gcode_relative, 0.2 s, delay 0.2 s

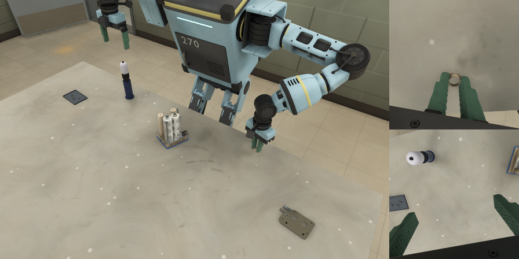R 357 -243 361, 0 0 -100, 0 100 0, 110. L 260 392 43, 0 1 -100, -30 -96 -1, 16. Base. Camera 1040 637 853, -60 -43 -67, -58 81 0

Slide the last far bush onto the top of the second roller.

T2 G91 G1 X11.1 Y-24.2 Z32.7 A0.0 B-0.1 C3.0 S0.0
